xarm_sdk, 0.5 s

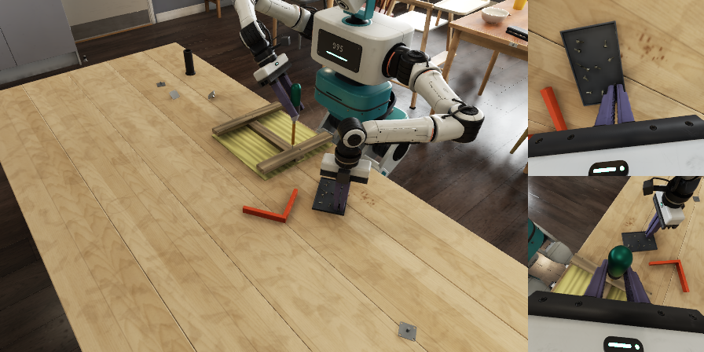R 418 101 197, -22 57 -79, 93 36 0, 32. L 466 366 15, 0 0 -100, -57 82 0, 6. Base. Camera 1138 889 839, -46 -61 -65, -80 60 -1
right.set_servo_cartesian([417.6, 101.3, 196.7, 179.9, -37.5, 111.1])
right.set_gripper_position(211)
left.set_servo_cartesian([465.8, 365.7, 15.4, 179.9, 0.3, -144.9])
left.set_gripper_position(38)
base.move(0.0, 0.0, 0.0)

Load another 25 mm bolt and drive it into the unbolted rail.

right.set_servo_cartesian([417.5, 101.1, 197.6, 179.9, -37.6, 111.1])
right.set_gripper_position(1)
left.set_servo_cartesian([465.2, 365.1, 15.7, 179.9, 0.3, -144.9])
left.set_gripper_position(0)
base.move(0.1, 0.0, 0.0)
